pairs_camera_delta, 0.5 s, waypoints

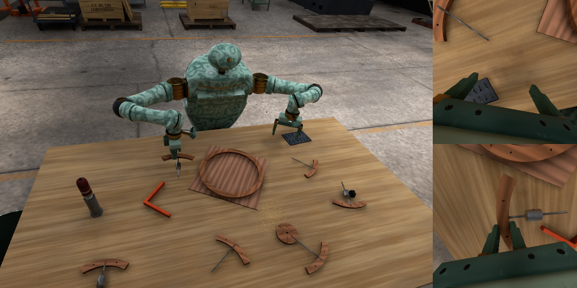R -200 51 1112, -11 72 68, 25 69 -68, 23. L 367 -49 1256, -6 75 66, -96 -23 17, 110. Base. Camera 1631, 6 -74 -66

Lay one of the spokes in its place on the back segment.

R: position x=+92 y=-8 z=+15 rotation rx=+2.4 ry=-31.5 rz=-32.1 grip=-23 | L: position x=+0 y=+0 z=+0
